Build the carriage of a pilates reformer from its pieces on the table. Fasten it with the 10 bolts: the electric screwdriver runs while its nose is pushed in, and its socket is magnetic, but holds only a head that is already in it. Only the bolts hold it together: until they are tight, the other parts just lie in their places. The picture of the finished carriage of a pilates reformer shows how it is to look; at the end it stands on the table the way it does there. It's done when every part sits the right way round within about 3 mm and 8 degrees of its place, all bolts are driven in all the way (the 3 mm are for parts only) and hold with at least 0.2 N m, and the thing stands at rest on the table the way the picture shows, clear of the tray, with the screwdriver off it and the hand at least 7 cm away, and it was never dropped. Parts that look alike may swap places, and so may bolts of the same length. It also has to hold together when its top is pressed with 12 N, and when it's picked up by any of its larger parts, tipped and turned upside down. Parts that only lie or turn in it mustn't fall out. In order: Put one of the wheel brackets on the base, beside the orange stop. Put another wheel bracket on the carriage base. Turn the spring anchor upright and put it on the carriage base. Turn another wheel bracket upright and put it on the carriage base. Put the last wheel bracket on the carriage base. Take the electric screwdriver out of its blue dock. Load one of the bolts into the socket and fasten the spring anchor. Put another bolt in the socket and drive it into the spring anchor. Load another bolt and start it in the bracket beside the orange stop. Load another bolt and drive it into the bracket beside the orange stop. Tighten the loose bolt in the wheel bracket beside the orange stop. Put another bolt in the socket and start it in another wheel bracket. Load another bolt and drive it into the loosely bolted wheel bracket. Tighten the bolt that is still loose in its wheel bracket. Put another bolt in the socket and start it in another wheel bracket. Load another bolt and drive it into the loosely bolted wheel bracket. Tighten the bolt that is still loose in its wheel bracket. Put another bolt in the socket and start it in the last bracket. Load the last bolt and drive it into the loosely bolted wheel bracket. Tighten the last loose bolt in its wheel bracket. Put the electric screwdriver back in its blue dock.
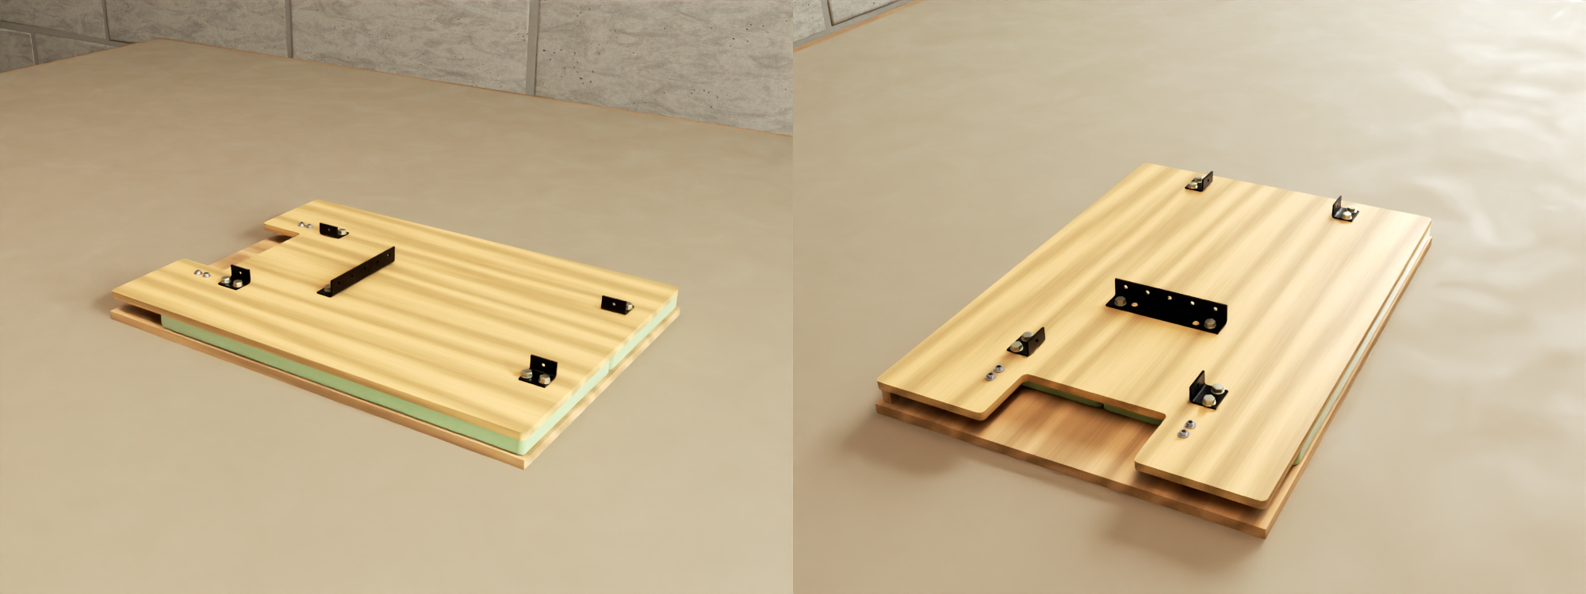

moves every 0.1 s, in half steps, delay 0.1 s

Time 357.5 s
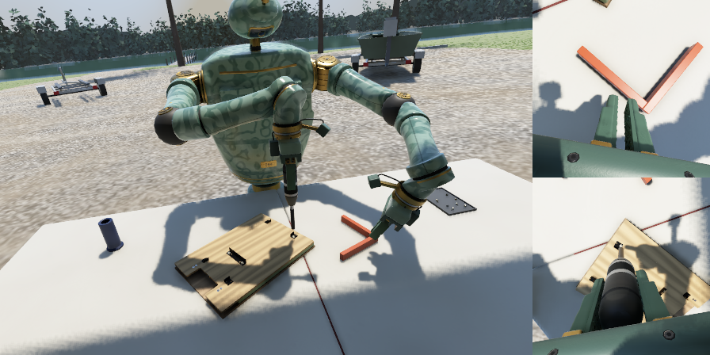C526 R508586414499600497509498400035e439544425 L563621402460589522552502585010e594555460

L591504550491532485500
L591504550489532486500
L590502548487532487503
L586502549486530488503
L586502553486530488497
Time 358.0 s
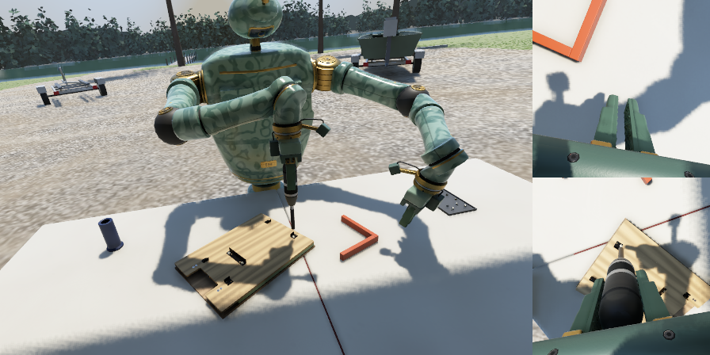C526 R508586414499600497509498400035e439544425 L588622415480596521576502565012e609553473

L583502560487532489500
L576500564485532490500
L570500565486530492500
L568500566484528493500
L567500565482528494500
